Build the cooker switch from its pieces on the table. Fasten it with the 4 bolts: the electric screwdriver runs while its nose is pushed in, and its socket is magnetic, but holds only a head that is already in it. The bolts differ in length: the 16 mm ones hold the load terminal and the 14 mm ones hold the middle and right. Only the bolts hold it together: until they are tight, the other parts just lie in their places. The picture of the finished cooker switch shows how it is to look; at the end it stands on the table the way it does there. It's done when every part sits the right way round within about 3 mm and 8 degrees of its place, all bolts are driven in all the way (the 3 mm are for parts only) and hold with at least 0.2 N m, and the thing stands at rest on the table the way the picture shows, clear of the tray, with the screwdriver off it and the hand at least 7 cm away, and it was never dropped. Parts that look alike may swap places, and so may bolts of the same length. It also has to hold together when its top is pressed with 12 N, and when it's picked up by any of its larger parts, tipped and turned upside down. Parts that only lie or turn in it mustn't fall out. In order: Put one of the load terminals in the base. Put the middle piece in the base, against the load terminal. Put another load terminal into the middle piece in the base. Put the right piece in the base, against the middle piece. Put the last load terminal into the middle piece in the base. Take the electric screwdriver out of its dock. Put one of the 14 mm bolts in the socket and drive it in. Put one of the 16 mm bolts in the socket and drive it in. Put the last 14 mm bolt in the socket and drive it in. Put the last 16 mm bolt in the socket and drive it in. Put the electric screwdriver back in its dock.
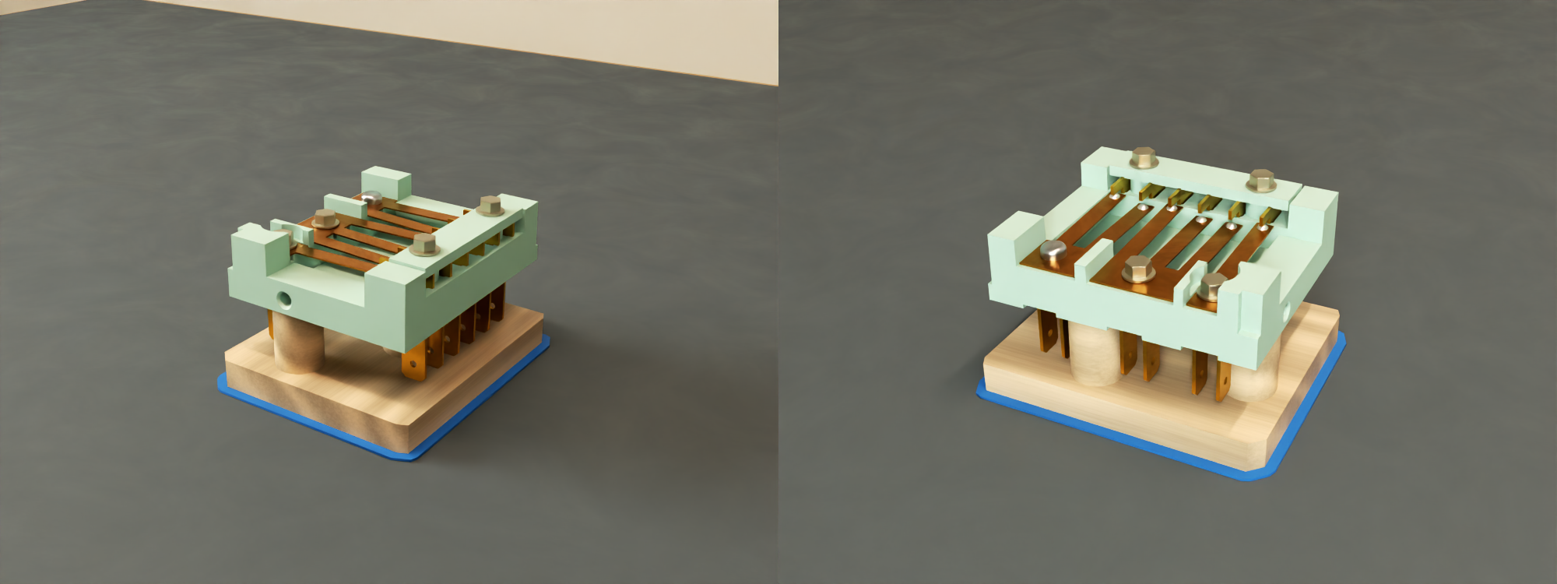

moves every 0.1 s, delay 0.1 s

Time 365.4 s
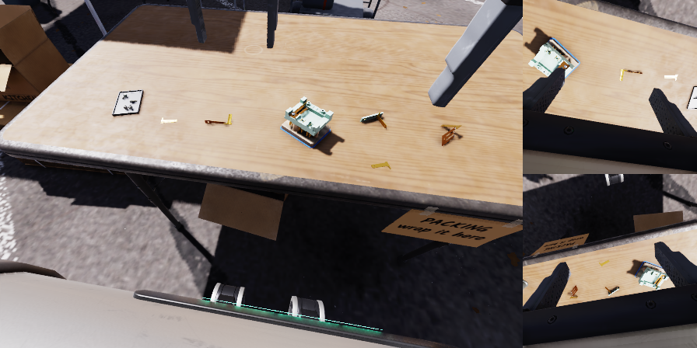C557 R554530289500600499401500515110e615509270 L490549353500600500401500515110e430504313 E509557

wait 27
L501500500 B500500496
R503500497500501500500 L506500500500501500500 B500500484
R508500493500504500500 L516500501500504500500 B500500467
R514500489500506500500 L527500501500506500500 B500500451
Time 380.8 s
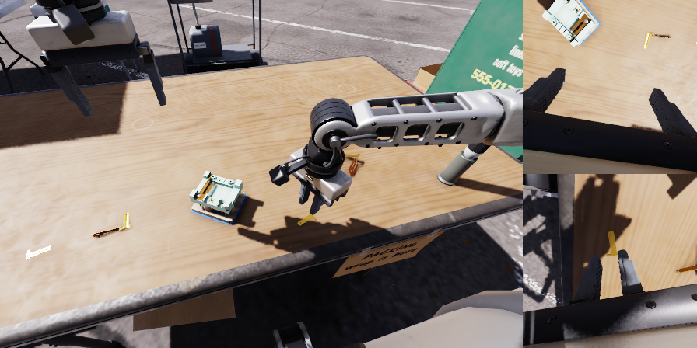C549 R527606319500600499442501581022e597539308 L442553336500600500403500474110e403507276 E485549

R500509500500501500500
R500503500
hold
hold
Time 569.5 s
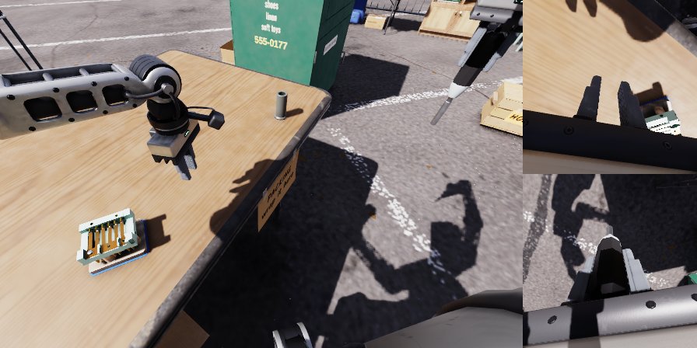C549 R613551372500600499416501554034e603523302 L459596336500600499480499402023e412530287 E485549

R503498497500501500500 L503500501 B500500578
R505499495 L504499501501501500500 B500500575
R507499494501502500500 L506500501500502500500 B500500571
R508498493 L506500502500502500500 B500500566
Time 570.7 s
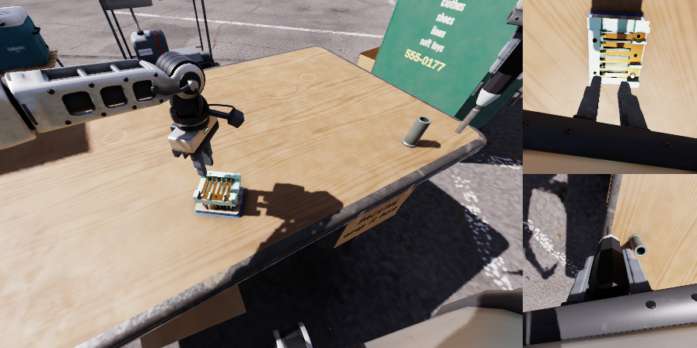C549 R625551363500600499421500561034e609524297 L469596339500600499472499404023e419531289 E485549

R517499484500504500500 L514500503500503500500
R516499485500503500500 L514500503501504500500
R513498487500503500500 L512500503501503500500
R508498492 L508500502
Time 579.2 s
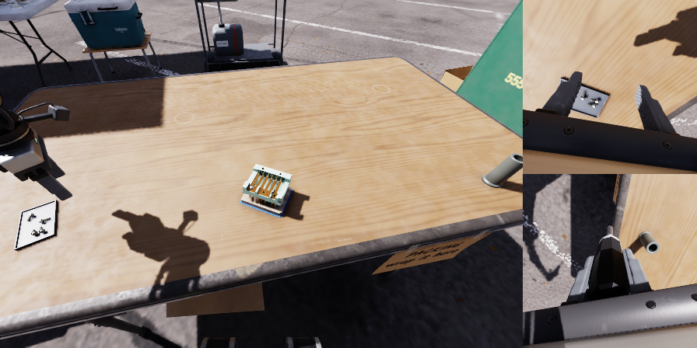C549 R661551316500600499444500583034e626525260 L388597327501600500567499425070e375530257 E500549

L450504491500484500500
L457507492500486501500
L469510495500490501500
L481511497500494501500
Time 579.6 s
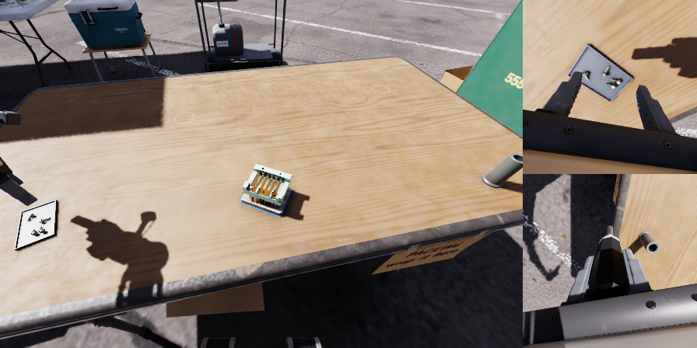C549 R661551316500600499444500583034e626525260 L368600323501600500582499442070e373530253 E500549

L492510499
L498507500e500497502
hold
hold
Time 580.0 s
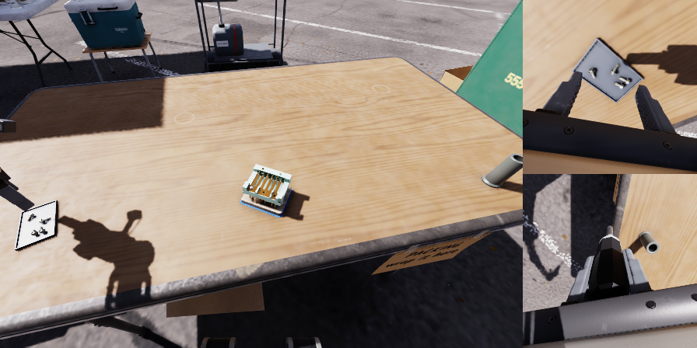C549 R661552316500600499444500583034e626526260 L365604323500600500584500445070e373531253 E500549

hold
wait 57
L500500499500501499460
L500501498500504499460
L500503497500509500460
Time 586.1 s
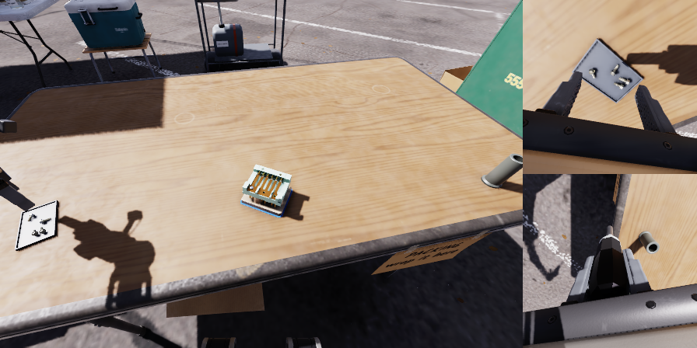C549 R661552316500600499444500583034e626526259 L365604323501600500583499444065e373531253 E500549

L500505496500516500479
L499506495500522500500
L498507494500527500500
L498508493500531500500
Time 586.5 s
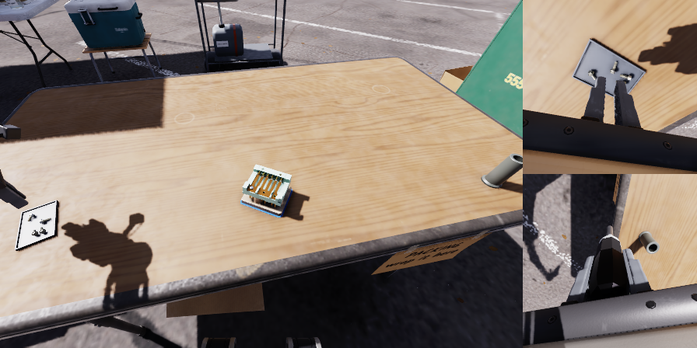C549 R661552316500600499444500583034e626526259 L365605321501600500569499428013e373531252 E500549

L498509493500532500500
L498509493500531500500
L498509493501531500500
L498509493500531500500
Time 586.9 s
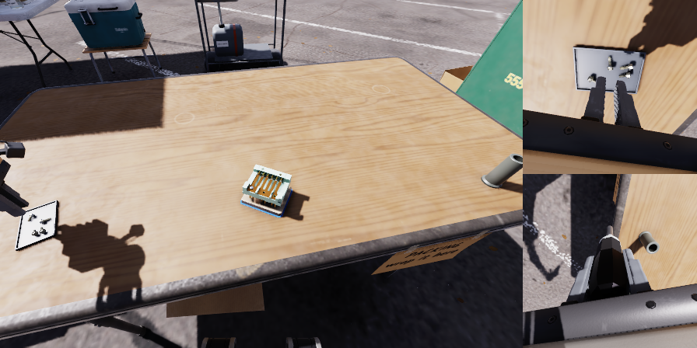C549 R661552316500600499444500583034e626526259 L364609318500600499529499404013e372532250 E500549

L498509493500532500500
L499508493500530500500
L499508493500526500500
L499506495500520500500
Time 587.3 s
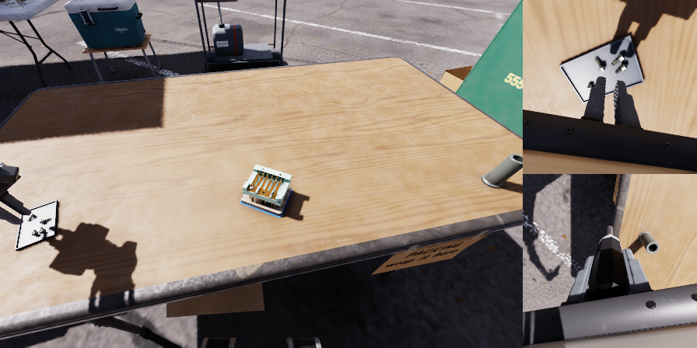C549 R661552316500600499444500583034e626526259 L364613315500600499483499401013e372532248 E500549

L498504497500513500500
L499502498500508500500
L499501499
hold
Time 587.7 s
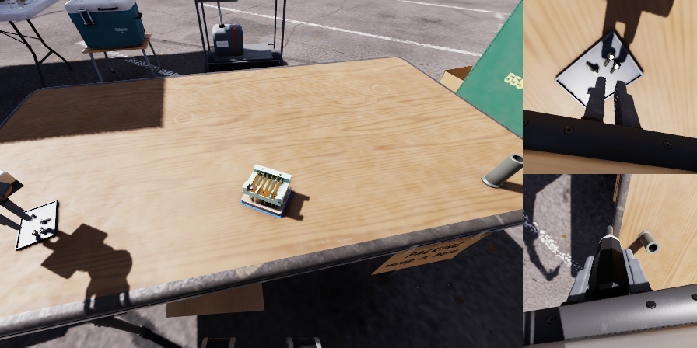C549 R661552316500600499444500583034e626526259 L363615313500600500462499408013e372532247 E500549

hold
hold
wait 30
L500502500
L500507498500499500500
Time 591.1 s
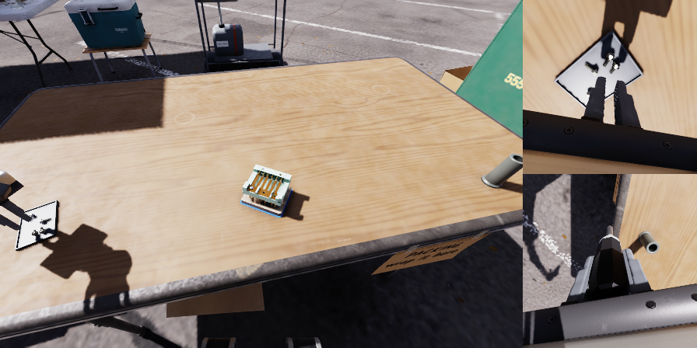C549 R661552316500600499444500583034e626526259 L363615313500600500462500408013e372532247 E500549

L500512497500498499500
L500517498500498499500
L500518499500499500500
L499513500
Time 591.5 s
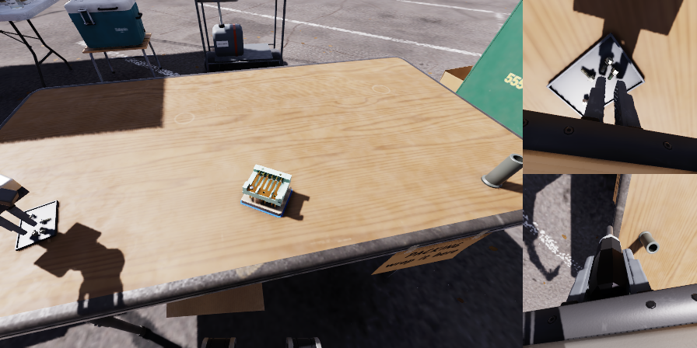C549 R661552316500600499444500583034e626526260 L363621313501600500464500407013e372533248 E500549

L499506500
L499502500
hold
hold
L500500500500500500487
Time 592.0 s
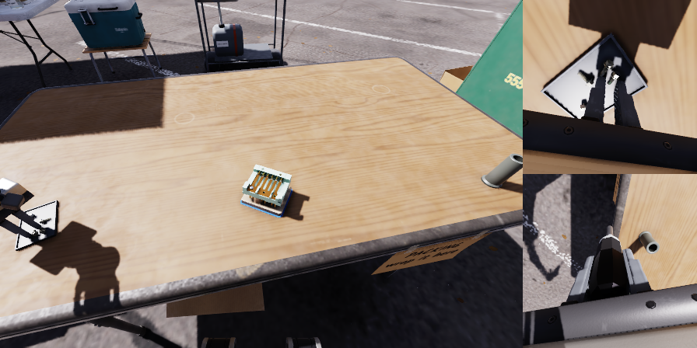C549 R661552316500600499444500583034e626526259 L363623313500600500464500407013e373534250 E500549

hold
hold
hold
hold
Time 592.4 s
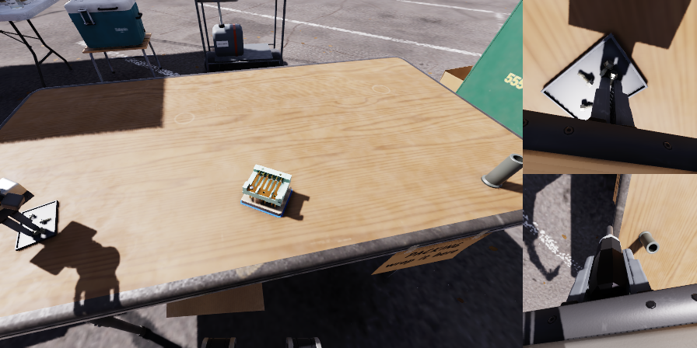C549 R661552316500600499444500583034e626526259 L363623313500600499464500407003e373534250 E500549

hold
hold
hold
hold
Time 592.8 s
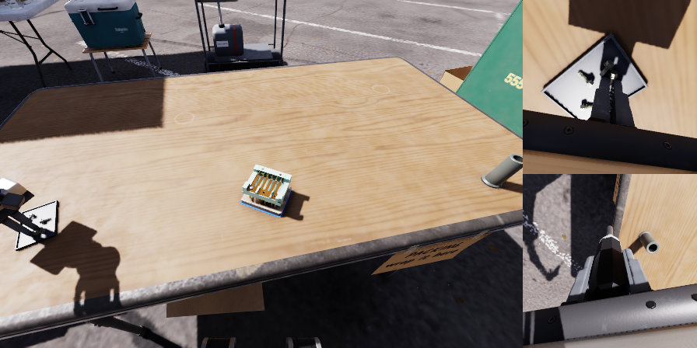C549 R661552316500600499444500583034e626526259 L363623313500600500464500407003e373534250 E500549

hold
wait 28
R495498500 L500497499
R488498500 L500492499
R476498500 L501485500
